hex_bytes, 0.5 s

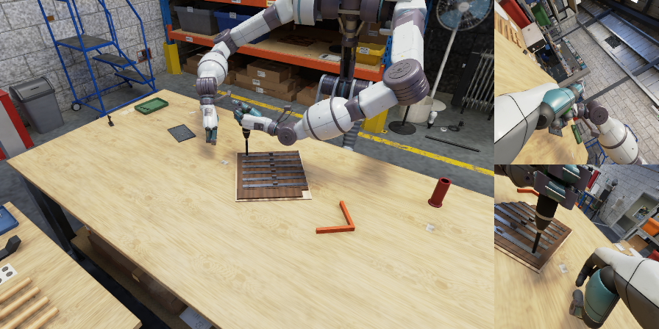R -174 784 1221, 0 100 0, 1 0 -100, 0, tips 24 43 133, 27 73 135, 9 54 93. L -39 623 1240, -40 -9 91, 91 2 41, 0, tips 85 -116 98, 31 -58 99, 7 -53 92. Base. Camera 844, -2 60 80, 100 3 0

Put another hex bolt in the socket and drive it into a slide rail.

800800800800800800FE78008008008008008008008008007F57FC808800800800FFF800800800800800800800800800800800800
